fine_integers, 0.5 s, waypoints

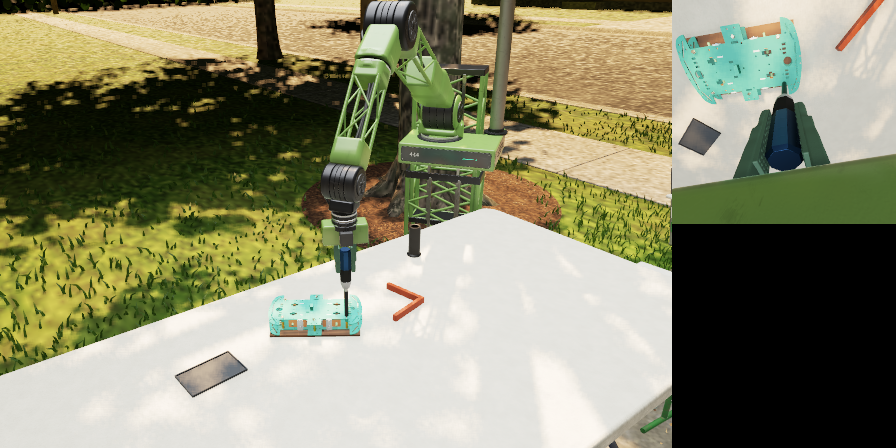R 978 -38 947, -1 0 -100, -46 89 0, 28. Base. Camera 2141 420 1641, -84 -35 -41, -37 93 -2
97838,-3812,94706,7476,-30394,0,2762,0,0,0

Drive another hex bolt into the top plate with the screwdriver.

98134,-3700,94577,7442,-30403,67,1461,-11,-7,-3
